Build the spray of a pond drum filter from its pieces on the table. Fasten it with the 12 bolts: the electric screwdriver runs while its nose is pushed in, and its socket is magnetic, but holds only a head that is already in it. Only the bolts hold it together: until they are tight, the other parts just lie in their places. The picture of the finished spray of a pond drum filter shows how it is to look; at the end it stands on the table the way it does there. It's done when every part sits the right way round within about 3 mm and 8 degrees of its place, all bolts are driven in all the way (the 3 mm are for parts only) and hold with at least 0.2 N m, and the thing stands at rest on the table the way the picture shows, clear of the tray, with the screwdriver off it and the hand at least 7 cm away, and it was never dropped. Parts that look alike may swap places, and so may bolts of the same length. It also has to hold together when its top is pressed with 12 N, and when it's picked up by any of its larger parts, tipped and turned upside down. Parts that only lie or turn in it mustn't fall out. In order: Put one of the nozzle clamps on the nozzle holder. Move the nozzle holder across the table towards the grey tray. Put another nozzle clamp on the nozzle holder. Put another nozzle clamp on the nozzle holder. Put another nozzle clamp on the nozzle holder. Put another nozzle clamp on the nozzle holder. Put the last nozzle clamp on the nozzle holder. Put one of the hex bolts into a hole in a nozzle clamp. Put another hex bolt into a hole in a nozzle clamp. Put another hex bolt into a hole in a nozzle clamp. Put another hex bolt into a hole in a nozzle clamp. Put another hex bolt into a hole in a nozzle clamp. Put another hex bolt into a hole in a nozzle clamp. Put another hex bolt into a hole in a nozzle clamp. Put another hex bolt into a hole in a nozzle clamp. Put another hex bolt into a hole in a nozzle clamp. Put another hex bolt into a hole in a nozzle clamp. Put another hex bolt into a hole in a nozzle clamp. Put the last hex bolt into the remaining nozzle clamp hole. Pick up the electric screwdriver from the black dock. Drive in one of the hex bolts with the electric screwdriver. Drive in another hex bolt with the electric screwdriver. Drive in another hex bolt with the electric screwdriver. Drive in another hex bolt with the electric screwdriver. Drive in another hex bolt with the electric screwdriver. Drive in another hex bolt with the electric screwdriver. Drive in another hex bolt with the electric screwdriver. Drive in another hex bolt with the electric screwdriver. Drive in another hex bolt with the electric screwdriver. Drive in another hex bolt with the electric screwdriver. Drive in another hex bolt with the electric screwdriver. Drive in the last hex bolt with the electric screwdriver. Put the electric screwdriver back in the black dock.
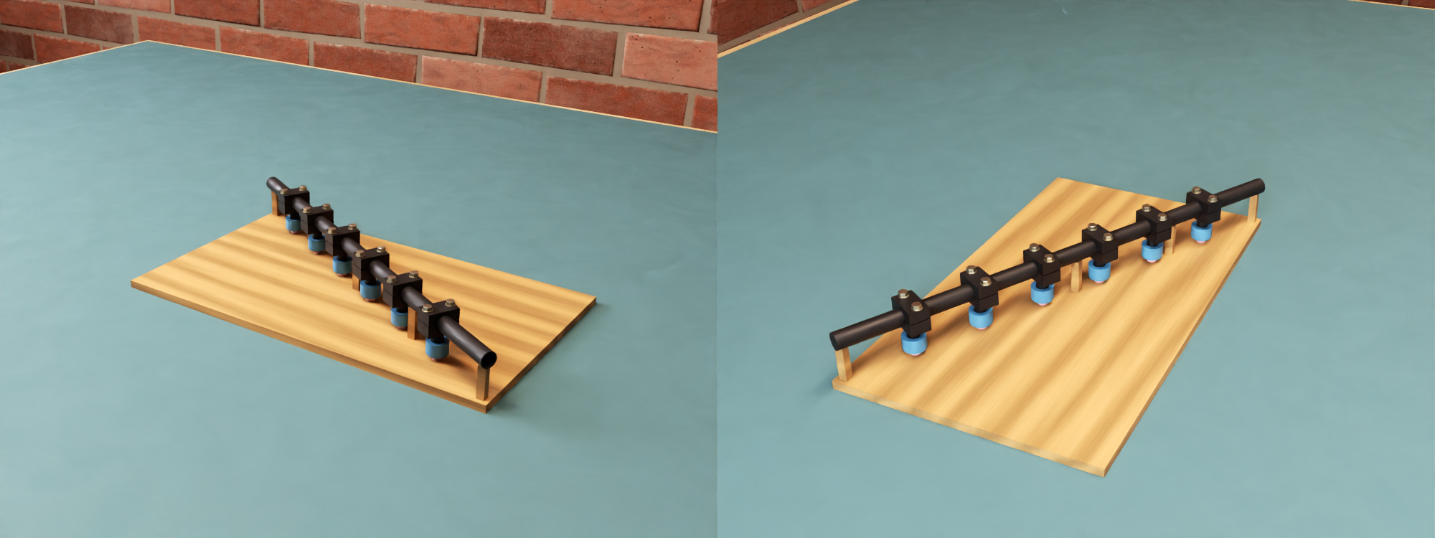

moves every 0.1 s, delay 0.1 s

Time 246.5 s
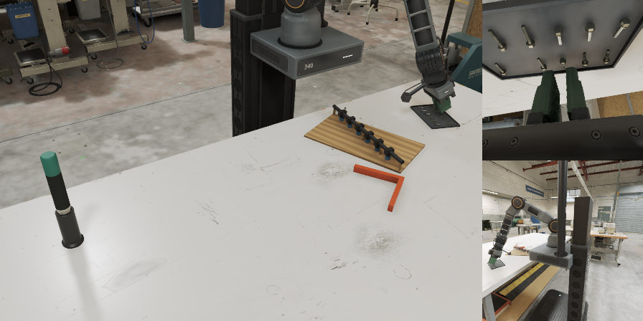C535 R666679588546588511476500597012e607563609

hold
hold
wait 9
R499501501
R499504502500501500500
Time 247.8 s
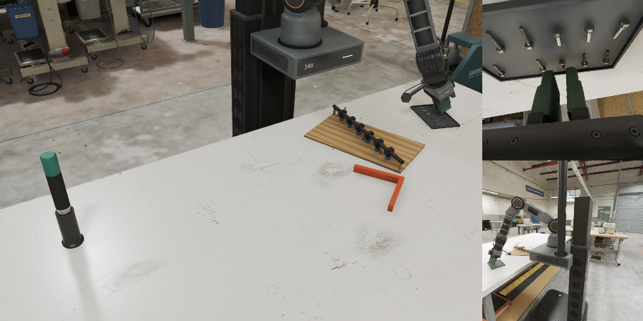C535 R666679588546588511476500597012e608563609

R499506502500502500500
R499505501500502500500
R500503501
R500502500
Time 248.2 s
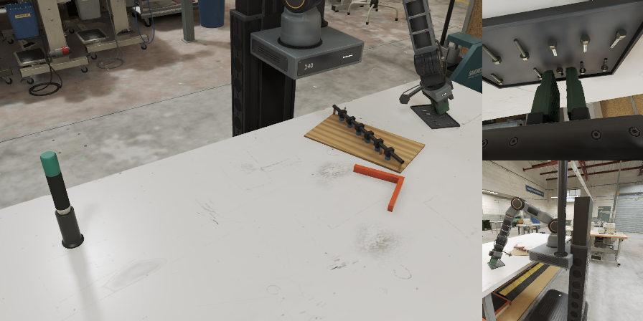C535 R666682589546588510479500598012e608564609

hold
R500501500
R500501501500500500488
hold
R500500500
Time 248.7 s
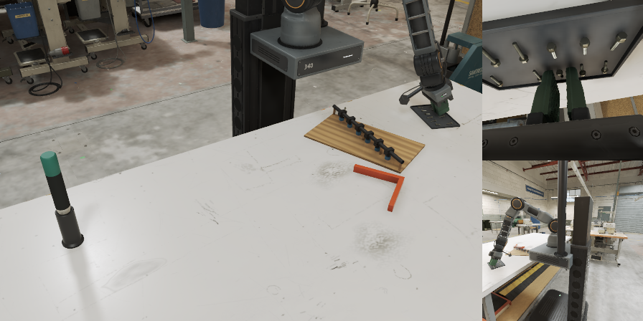C535 R666682589546588510479500598012e609565609

hold
hold
hold
hold
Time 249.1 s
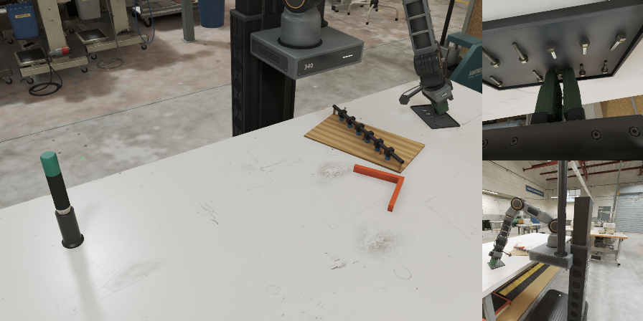C535 R666682589546588510479500598006e609565609

R500496500
R500490500
R500487500
R500488500
R500492500
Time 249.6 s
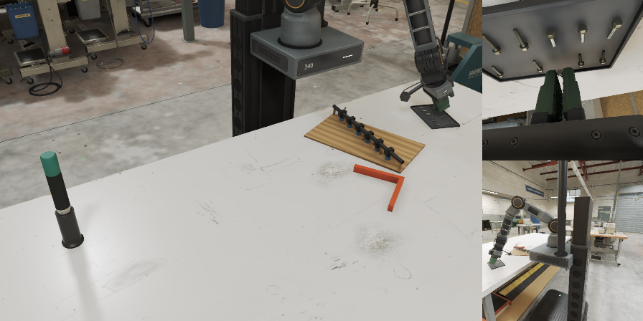C535 R666679589546588510479500598006e607562610

hold
hold
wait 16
R500500499
R499499494497501500500
